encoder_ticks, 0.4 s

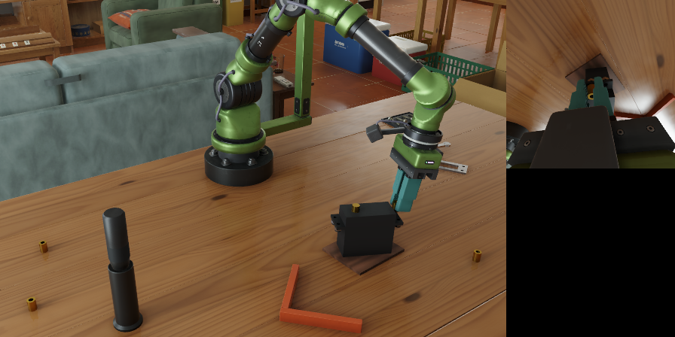R joints -3 35 17 89 -40 76 -63, 442 90 97, -5 -15 -99, 93 -36 0, 13. Camera 1062 -653 647, -74 49 -46, 55 84 0
2014,2444,2242,3063,1589,2913,1330,13

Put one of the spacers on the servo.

2019,2445,2244,3074,1595,2893,1337,0
